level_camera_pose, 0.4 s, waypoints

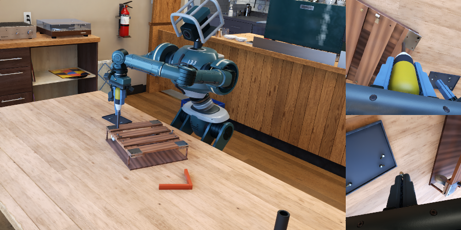R -232 735 1877, 14 83 -53, 62 -49 -61, 2. L -202 589 1661, 0 100 0, -69 0 73, 35. Base. Camera 803, 3 36 93, 100 -8 0
R442684719514583447562451439002 L450647665500600500431500573035 B500500500

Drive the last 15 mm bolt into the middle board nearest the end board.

R446681712531576443498441419000 L450649665501600500431500573000
